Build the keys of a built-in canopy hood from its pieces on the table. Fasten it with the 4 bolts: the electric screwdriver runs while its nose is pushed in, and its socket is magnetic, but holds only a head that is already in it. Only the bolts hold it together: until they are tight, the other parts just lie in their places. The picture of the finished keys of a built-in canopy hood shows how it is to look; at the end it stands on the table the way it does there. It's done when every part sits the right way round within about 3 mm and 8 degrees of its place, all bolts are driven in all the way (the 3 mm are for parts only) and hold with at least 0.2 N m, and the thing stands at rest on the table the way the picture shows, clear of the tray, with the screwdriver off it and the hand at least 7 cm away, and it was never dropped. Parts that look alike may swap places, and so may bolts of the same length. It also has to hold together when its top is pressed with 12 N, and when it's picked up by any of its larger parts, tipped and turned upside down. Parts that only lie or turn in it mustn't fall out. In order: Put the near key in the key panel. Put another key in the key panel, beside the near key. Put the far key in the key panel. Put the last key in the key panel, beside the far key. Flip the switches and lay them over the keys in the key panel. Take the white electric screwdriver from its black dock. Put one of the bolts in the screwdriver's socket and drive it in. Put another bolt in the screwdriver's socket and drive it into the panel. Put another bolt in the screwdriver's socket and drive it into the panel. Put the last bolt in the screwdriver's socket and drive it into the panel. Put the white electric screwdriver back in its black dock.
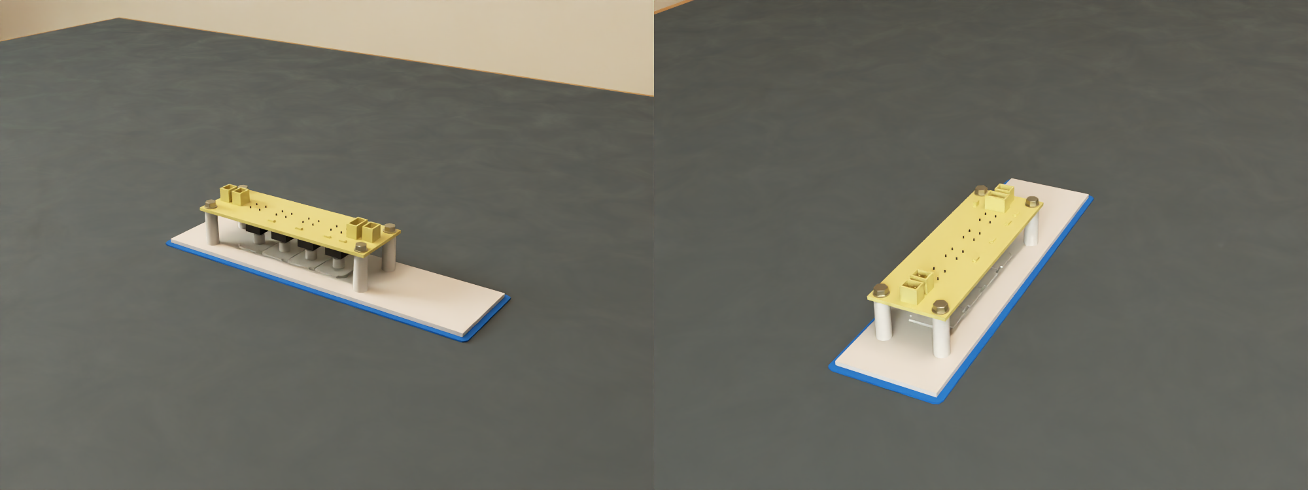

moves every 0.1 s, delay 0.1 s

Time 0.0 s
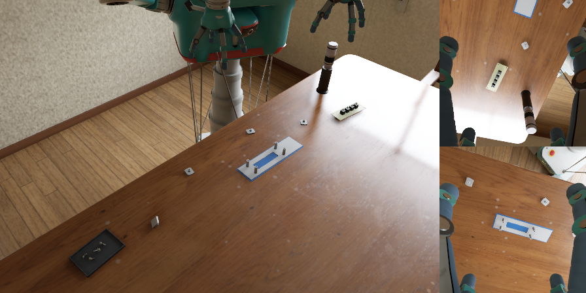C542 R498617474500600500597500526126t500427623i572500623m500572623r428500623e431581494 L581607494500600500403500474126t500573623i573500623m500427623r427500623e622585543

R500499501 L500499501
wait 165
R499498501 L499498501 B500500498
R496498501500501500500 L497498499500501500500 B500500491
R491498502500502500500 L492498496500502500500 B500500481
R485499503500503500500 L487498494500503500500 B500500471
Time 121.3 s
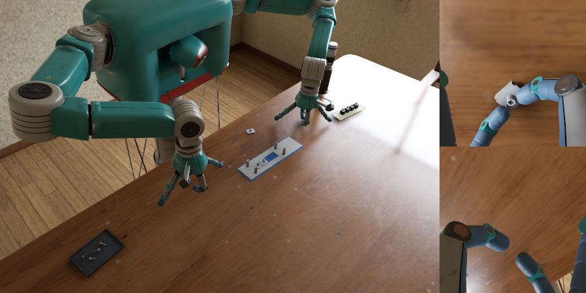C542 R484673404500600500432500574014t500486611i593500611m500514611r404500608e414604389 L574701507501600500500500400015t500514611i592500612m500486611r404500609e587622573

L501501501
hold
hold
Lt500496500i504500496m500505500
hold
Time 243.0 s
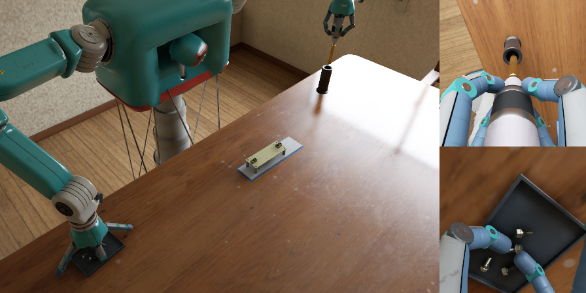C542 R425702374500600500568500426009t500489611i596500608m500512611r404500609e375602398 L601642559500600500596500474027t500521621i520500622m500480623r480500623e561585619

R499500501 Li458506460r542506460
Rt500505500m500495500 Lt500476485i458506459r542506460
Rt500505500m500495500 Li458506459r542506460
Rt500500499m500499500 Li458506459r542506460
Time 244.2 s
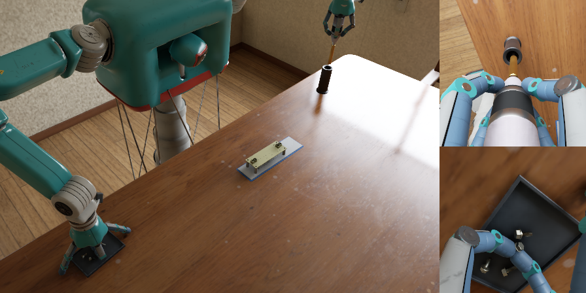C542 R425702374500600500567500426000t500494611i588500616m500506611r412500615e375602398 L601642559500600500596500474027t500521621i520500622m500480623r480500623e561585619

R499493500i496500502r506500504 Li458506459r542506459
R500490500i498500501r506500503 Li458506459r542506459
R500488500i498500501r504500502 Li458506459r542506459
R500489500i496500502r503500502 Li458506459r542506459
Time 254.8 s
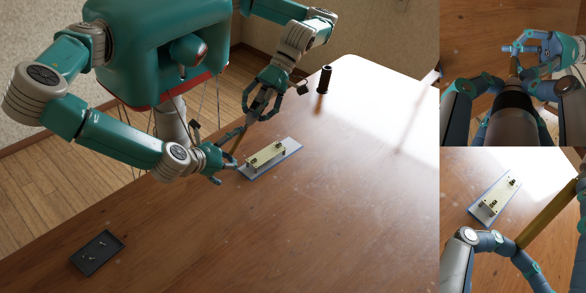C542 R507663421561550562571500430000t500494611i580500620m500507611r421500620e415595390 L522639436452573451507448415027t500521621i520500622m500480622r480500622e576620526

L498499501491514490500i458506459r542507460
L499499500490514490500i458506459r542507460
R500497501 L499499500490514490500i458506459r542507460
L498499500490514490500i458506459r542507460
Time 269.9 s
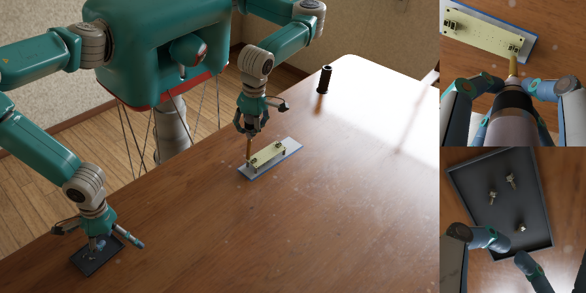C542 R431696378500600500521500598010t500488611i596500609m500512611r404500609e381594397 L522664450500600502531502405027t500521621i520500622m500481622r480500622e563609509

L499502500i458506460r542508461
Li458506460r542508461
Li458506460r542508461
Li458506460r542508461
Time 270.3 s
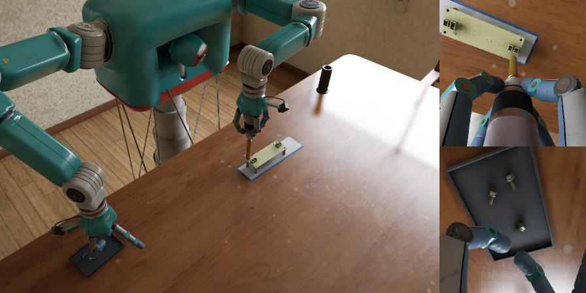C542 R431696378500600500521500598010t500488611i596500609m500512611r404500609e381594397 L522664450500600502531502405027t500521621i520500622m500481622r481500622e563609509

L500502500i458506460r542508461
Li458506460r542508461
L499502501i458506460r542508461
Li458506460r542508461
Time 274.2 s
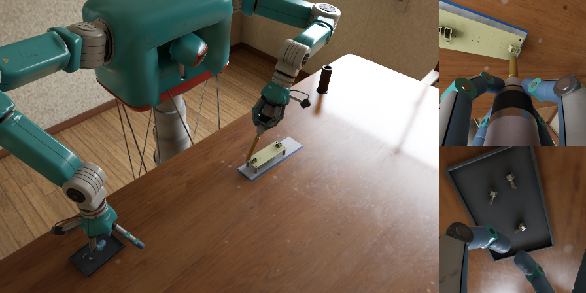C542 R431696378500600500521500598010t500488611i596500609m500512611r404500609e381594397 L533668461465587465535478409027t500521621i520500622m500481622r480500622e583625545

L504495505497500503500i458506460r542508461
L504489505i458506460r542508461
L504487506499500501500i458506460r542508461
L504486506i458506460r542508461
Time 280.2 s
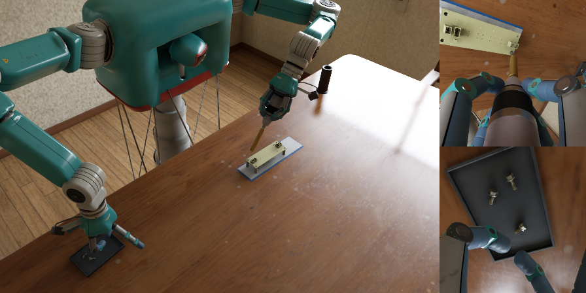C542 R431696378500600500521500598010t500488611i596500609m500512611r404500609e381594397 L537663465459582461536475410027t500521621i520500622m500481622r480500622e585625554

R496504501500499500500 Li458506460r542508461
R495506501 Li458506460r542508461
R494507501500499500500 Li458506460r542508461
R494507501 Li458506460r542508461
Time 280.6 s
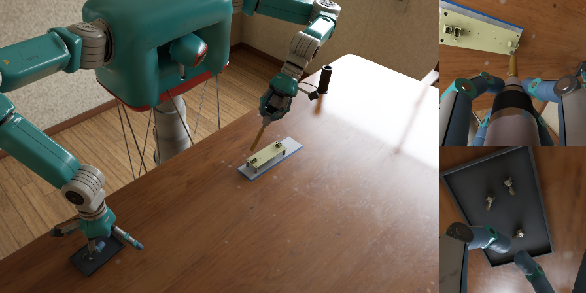C542 R430698378500600501521499598010t500488611i596500609m500512611r404500609e381595397 L537663465459582461536475410027t500521621i520500622m500481622r480500622e585625554

R495506501499499500500 Li458506460r542508461
R497505501 Li458506460r542508461
R499503501 Li458506460r542508461
R500501501 Li458506460r542508461
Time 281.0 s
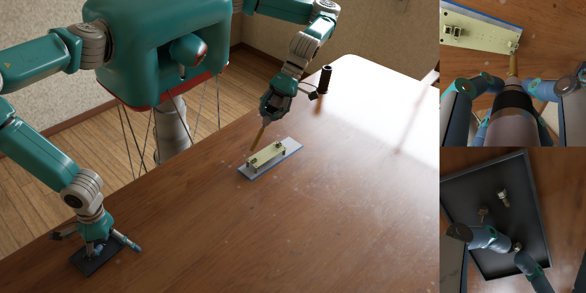C542 R428702378500600500519500598010t500488611i596500609m500512611r404500609e381596397 L537663465459582461536475410027t500521621i520500622m500481622r480500622e585625554

R500500501 Li458506460r542508461
Li458506460r542508461
Rt500501500m500499500 Li458506460r542508461
Rt500504500m500496500 Li458506460r542508461
Li458506460r542508461
Rt500504501m500496501 Li458506460r542508461
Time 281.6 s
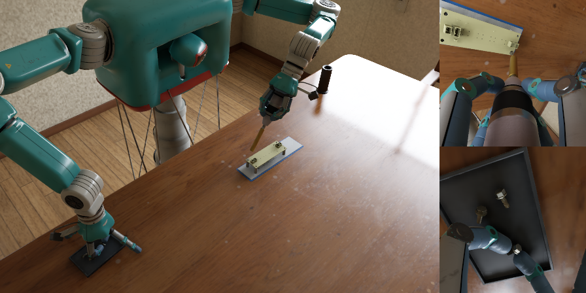C542 R428702378500600500519500598005t500491610i596500609m500509610r404500609e382596396 L537663466459582461536475410027t500521621i520500622m500481622r480500622e585625554

Rt500504501m500496501 Li458506460r542508461
Rt500504501m500496501 Li458506460r542508461
Rt500500499m500498498 Li458506460r542508461
Rt500502497i496500504m500496496r503500502 Li458506460r542508462
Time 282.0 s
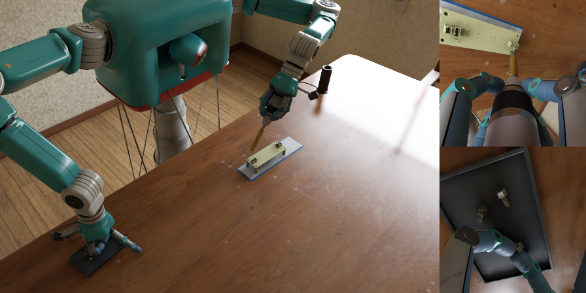C542 R428702378500600500519500598000t500494611i596500609m500506611r404500609e381596397 L537663466459582461536475410027t500521621i520500622m500481622r480500622e585625554

Ri495500504r505500505 Li458506460r542508462
Rt500504498i495500504m500495497r505500504 Li458506460r542508461
Ri495500504r505500504 Li458506460r542508461
R499498500i495500504r505500504 Li458506460r542508462
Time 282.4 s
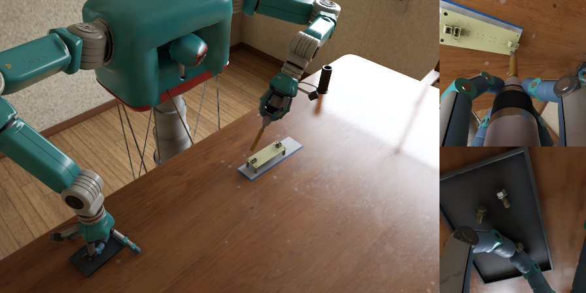C542 R428703378500600500519500598000t500494610i591500613m500506610r408500612e382596396 L537663466459582461536475410027t500521621i520500622m500481622r480500622e585625554

R499496500i494500504r505500504 Li458506460r542508462
R499494500t500503498r506500504 Li458506460r542508462
R499492501m500494496r503500502 Li458506460r542508461
R500490501i496500502 Li458506460r542508461
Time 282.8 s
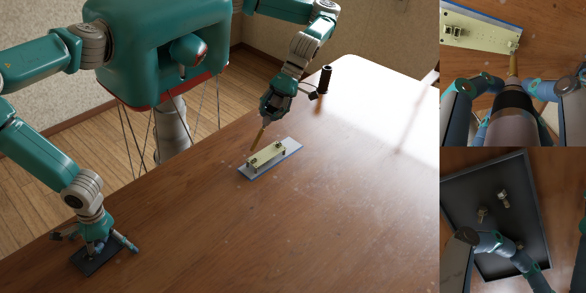C542 R428702378500600500519500598000t500494611i586500617m500506611r413500616e381596397 L537663465459582461536475410027t500521621i520500622m500481622r480500622e585625554

R500487500i496500502r502500501 Li458506460r542508462
R500489500i495500502 Li458506460r542508462
Li458506460r542508462
R499498501i498500501r503500501 Li458506460r542508462
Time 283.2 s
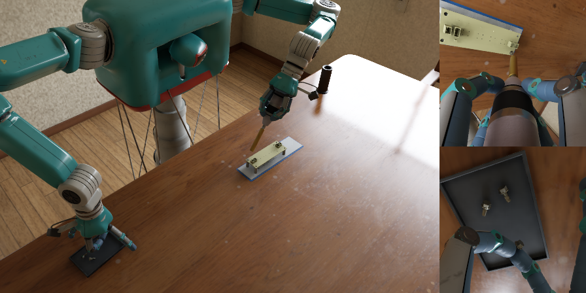C542 R428698378500600500519500598000t500494611i581500619m500506611r416500618e379594398 L537663465459582461536475410027t500521621i520500622m500481622r480500622e585625554

Rr503500501 Li458506460r542508462
Rr503500501 Li458506460r542508462
Rr502500501 Li458506460r542508462
Li458506460r542508462
Li458506460r542508462
Li458506460r542508462
Li458506460r542508462
Li458506460r542508462
Li458506460r542508462
Li458506460r542508462
Li458506460r542508462
Li458506460r542508462
Li458506460r542508462
R500494501 L499496500i458506460r542508462
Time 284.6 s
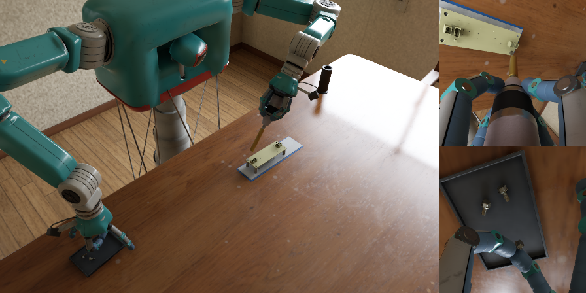C542 R428698378500600500519500598000t500494611i579500620m500506611r421500620e379594398 L537663465459582461536475410027t500521621i520500622m500481622r480500622e585625554

R500489501 L499494498i458506460r542508462
R502483502501503499500 L498491495499500501500i458506460r542508462
R505478503503506498500 L496487492498500501500i458506460r542508462
R511476505504511496500 L495484489497500501500i458506460r542508462
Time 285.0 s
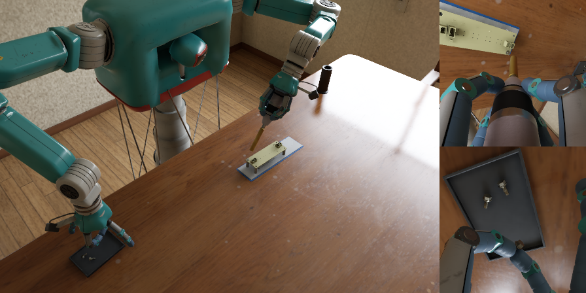C542 R429693379501600501522499597000t500494611i579500620m500506611r421500620e377593399 L536661464458582460536474410027t500521621i520500622m500481622r480500622e585624553

R516477507506516495500 L495482486497500502500i458506460r542508462
R521481509509520494500 L495481485497500502500i458506460r542508462
R524485510511524494500 L495480485497500502500i458506460r542508462
R527488512512525494500 L495480486497499502500i458506460r542508462
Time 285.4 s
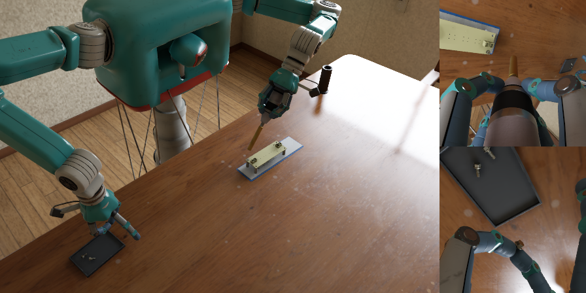C542 R436685382509599511545486588000t500494611i579500620m500506611r421500620e376591401 L534654457456579456537471412027t500521621i520500622m500481622r480500622e584623548

R528489513513526495500 L496480486497499502500i458506460r542508462
R527490513514525496500 L495480486497500503500i458506460r542508462
R526490512515525497500e511498495 L495481485i458506460r542508462
R526490512515525497500 L494482486498500502500i458506460r542508462
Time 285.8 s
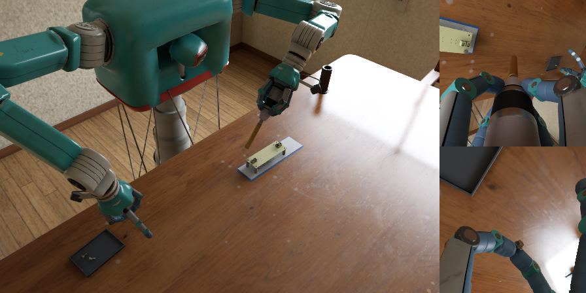C542 R449681388522594524573468560000t500494611i579500620m500506611r421500620e379591399 L533647451454575453539469413027t500521621i520500622m500481622r480500622e583621543

R526489511516524498500 L495483487497500502500i458506460r542508462
R526490512517523499500 L494486489i458506460r542508462
R526490512518523500500 L493490491i458506460r542508462
R526490512519522500500 L492493493499500500500i458506460r542508462
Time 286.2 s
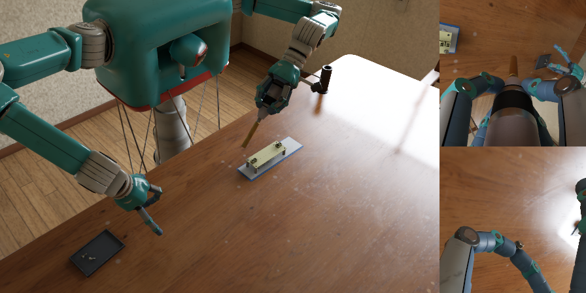C542 R460677393534587536588457521000t500494611i579500620m500506611r421500620e384592397 L531641445452573451539468414027t500521621i520500622m500481622r480500622e581619537

R526490512519521501500 L493494494i458506460r542508462
R527489512520521502500 L493495494i458506460r542508462
R527489512521520502500 L492496493i458506460r542508462
R526489512521519503500 L492496493i458506460r542508462
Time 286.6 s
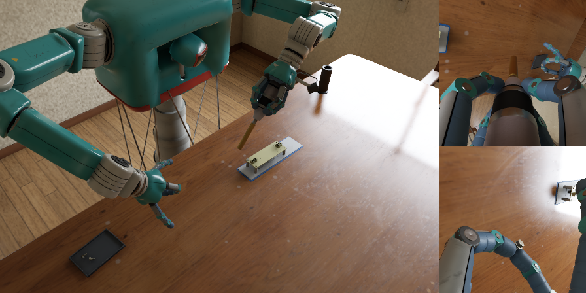C542 R472673399545575548589459480000t500494611i579500620m500506611r421500620e390593394 L528640442452573451539467414027t500521621i520500622m500481622r480500622e580618534

R526489512522518504500 L492495494i458506460r542508462
R528489513522517504500 L493495495i458506460r542508462
R528489514522517505500 L494496495i458506460r542508462
R531488516521514505500 L495497496i458506460r542508462
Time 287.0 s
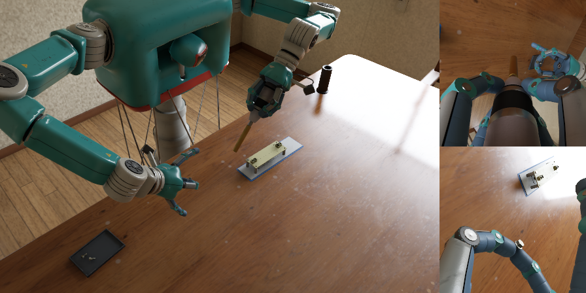C542 R485669404555562557581478446000t500494611i579500620m500506611r421500620e396596392 L525639439452573451539467414027t500521621i520500622m500481622r480500622e578617530

R534488517518511504500 L495497497i458506460r542508462
R535490518513508503500 L496497498i458506460r542508462
R532493518509505502500e528498497 L497497498i458506460r542508462
R526496516505503501500 L497497499i458506460r542508462
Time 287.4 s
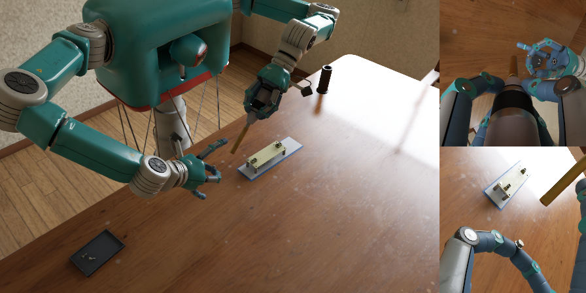C542 R499664412560551562573498431000t500494611i579500620m500506611r421500620e405599390 L523639437452573451539467414027t500521621i520500622m500481622r480500622e577617528

R518500513e520497500 L497497499i458506460r542508462
R510503509 Li458506460r542508462
R504501505e508497501 L498497499i458506460r542508462
R501499502499500499500 Li458506460r542508462
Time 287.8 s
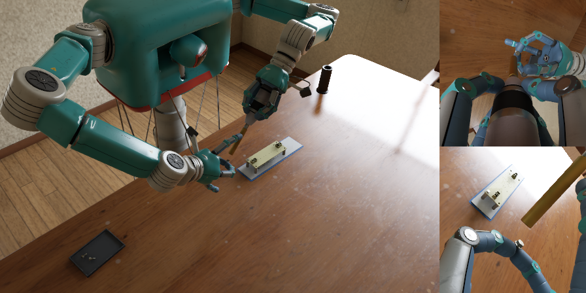C542 R506665416560550562571501430000t500494611i579500620m500506611r421500620e414597390 L522639436452573451539467414027t500521621i520500622m500481622r480500622e576617527

Li458506460r542508462
R499499501 Li458506460r542508462
Li458506460r542508462
Li458506460r542508462
Li458506460r542508462
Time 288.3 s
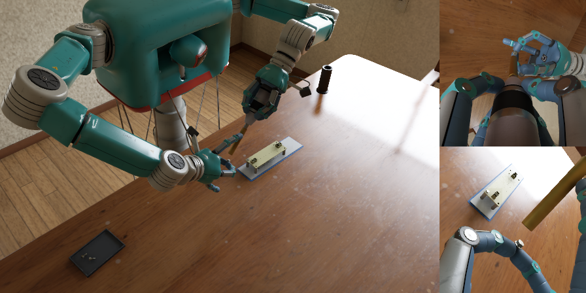C542 R506665417561550562571500430000t500494611i579500620m500506611r421500620e415597390 L522639436452573451539467414027t500521621i520500622m500481622r480500622e576617526

Li458506460r542508462
Li458506460r542508462
Li458506460r542508462
Li458506460r542508462
Rt500502499 Li458506460r542508462
Li458506460r542508462
Li458506460r542508462
Li458506460r542508462
Li458506460r542508462
Li458506460r542508462
Li458506460r542508462
Li458506460r542508462
R500498501 Li458506460r542508462
R500497502 Li458506460r542508462
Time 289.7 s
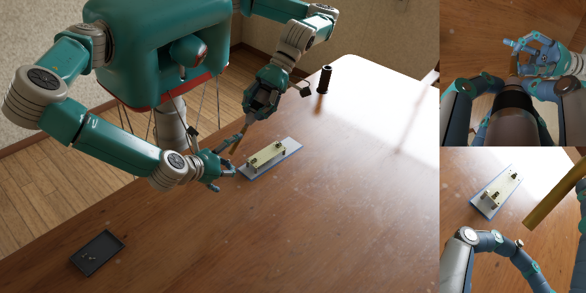C542 R506665417561550562571500430000t500494611i579500620m500506611r421500620e415597390 L522639436452573451539467414027t500521621i520500622m500481622r480500622e576617526

R500496504 Li458506460r542508462
R499495505 Li458506460r542508462
R499495506 Li458506460r542508462
R500495505 Li458506460r542508462
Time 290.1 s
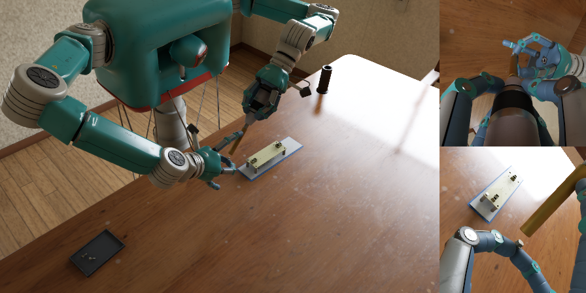C542 R507664418561550562571500430000t500494611i579500620m500506611r421500620e415596390 L522639436452573451539467414027t500521621i520500622m500481622r480500622e576617526

R500495504 Li458506460r542508462
R500496503 Li458506460r542508462
R500496502 Li458506460r542508462
R500496502 Li458506460r542508462
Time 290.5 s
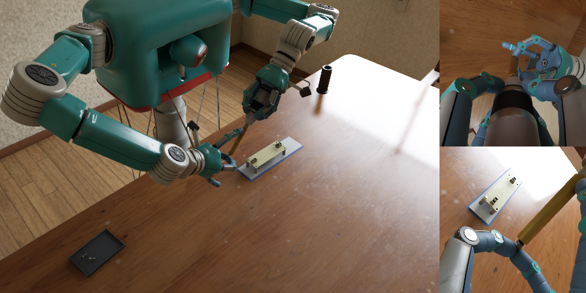C542 R507663419561550562571500430000t500494611i579500620m500506611r421500620e415595390 L522639436452573451539467414027t500521621i520500622m500481622r480500622e576617526

R500497502 Li458506460r542508462
R500497502 Li458506460r542508462
Li458506460r542508462
R501497502 Li458506460r542508462
Li458506460r542508462
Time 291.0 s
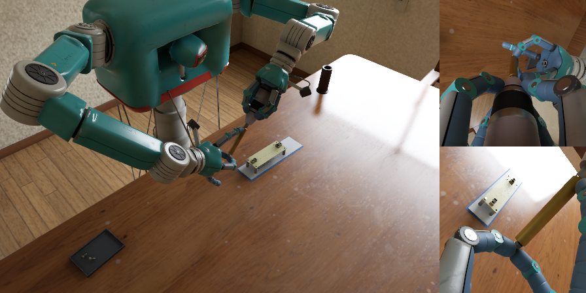C542 R507662420561550562571500430000t500494611i579500620m500506611r421500620e415595390 L522638436452573451539467414027t500521621i520500622m500481622r480500622e576617527

R501498502t500503498m500494495 Li458506460r542508462
R500498502 L499499501499502498500i458506460r542508462
R500498502 L499498501495507495500i458506460r542508462
L499498500492512491500i458506460r542508462
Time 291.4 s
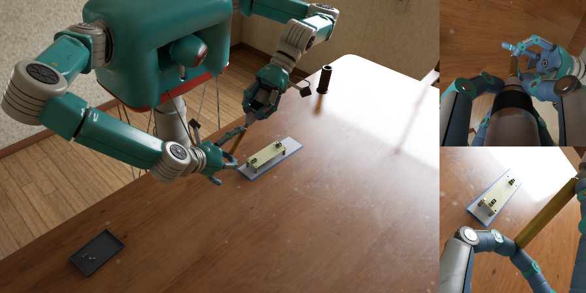C542 R508662420561550562571500430000t500494611i579500620m500506611r421500620e415594391 L522639436452573451538466414026t500521621i520500622m500481622r480500622e576617526

L499498500491513490500i458506460r542508462
L499498500490513490500i458506460r542508462
R499498501 L500498501490514490500i458506460r542508462
L500498501490514490500i458506460m500537468r542508462
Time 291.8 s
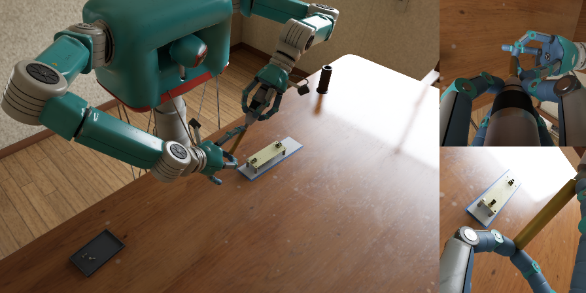C542 R508662420561550562571500430000t500494611i579500620m500506611r421500620e415594391 L522639436453573451516452414027t500521621i520500622m500481622r480500622e576617526

L499498501491513491500i458506460r542508462
L499498500491513491500i458506460r542508462
Rm500494496 L499498500490514490500i458506460r542508462
L499498501490514490500i458506460r542508462
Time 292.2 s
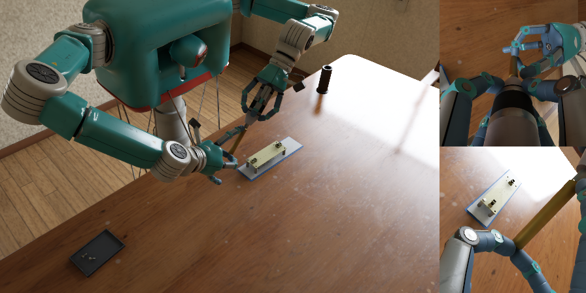C542 R508662420561550562571500430000t500494611i579500620m500506611r421500620e415594391 L522639436453573451491440420027t500521621i520500622m500481622r480500622e576618526

L499497501490513491500i458506460r542508462
L499497501491513491500i458506460r542508462
L500497501491513490500i458506460r542508462
L499498500490513490500i458506460r542508462
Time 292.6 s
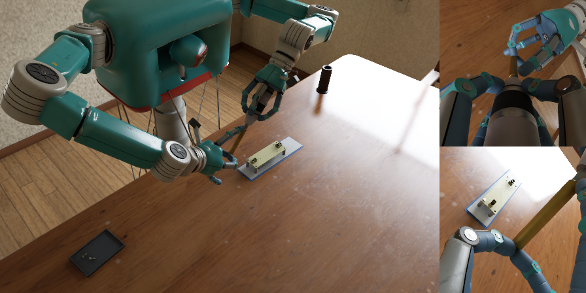C542 R508662420561550562571500430000t500494611i579500620m500506611r421500620e415594391 L522639436454573450466434433027t500521621i520500622m500481622r480500622e576618526

L499498501490514491500i458506460r542508462
L499498501490514491500i458506460r542508462
L499497501490513491500i458506460r542508462
L499497500490513491500i458506460r542508462
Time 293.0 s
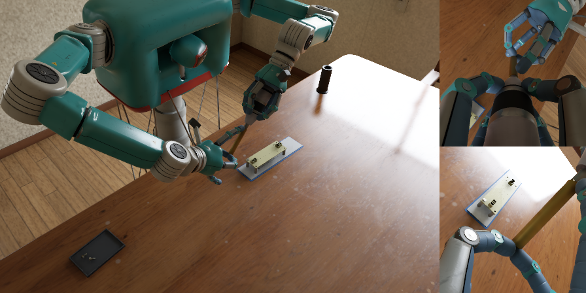C542 R508662420561550562571500430000t500494611i579500620m500506611r421500620e415594391 L522639436454573450442433455027t500521621i520500622m500481622r480500622e576618526

L500497500491514491500i458506460r542508462
L500498500492512492500i458506460r542508462
R499498501 Li458506460r542508462
L499498501498501499500i458506460r542508462
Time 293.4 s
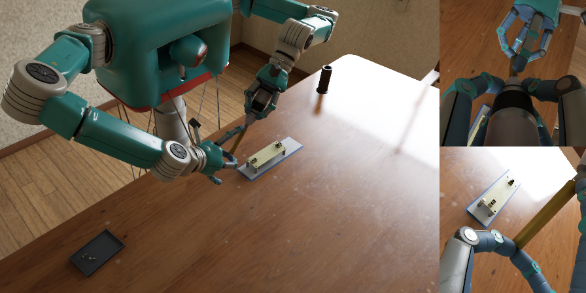C542 R508662420561550562571500430000t500494611i579500620m500506611r421500620e415594391 L522639436454573450428436473027t500521621i520500622m500481622r480500622e576618526

R499497501 Li458506460r542508462
Li458506460r542508462
Li458506460r542508462
Li458506460r542508462
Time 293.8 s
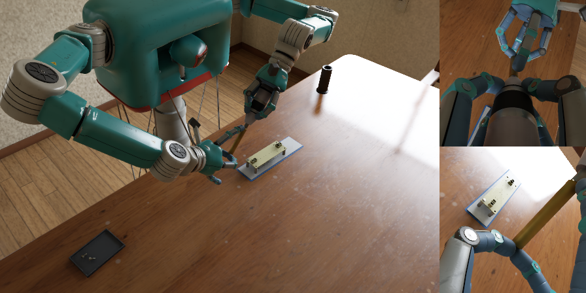C542 R507662420561550562571500430000t500494611i579500620m500506611r421500620e415594391 L522639436454573449427437475026t500521621i520500622m500481622r480500622e576619526

Li458506460r542508462
Rt500503497 Li458506460r542508462
Li458506460r542508462
L500497501i458506460r542508462
L501496502i458506460r542508462
L502494503i458506460r542508462
L502493504i458506460r542508462
L503492505i458506460r542508462
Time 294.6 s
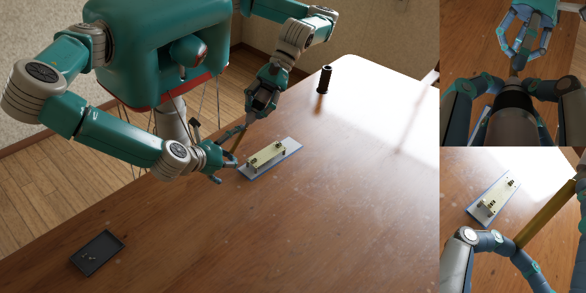C542 R508661420561550562571500430000t500494611i579500620m500506611r421500620e415594391 L523638436454573449427436474026t500521621i520500622m500481622r480500622e576618527

L503492505i458506460r542508462
L502493504i458506460r542508462
Rm500496497 L501495503i458506460r542508462
R499499500t500502499 Li458506460r542508462
